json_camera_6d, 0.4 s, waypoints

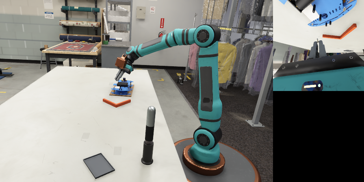R -137 -87 1421, -51 84 -21, 84 42 -34, 6. Base. Camera 534, 5 -94 -34
{"arm": {"position": [-0.137, -0.087, 1.421], "rotation": [0.198, 0.349, 0.916, 0.840, 0.421, -0.342], "gripper": 0.006}, "base": [0.000, 0.000, 0.000]}

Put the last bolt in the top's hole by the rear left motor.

{"arm": {"position": [-0.142, -0.129, 1.596], "rotation": [0.320, 0.586, 0.745, 0.764, 0.306, -0.569], "gripper": 0.000}, "base": [0.000, 0.000, 0.000]}
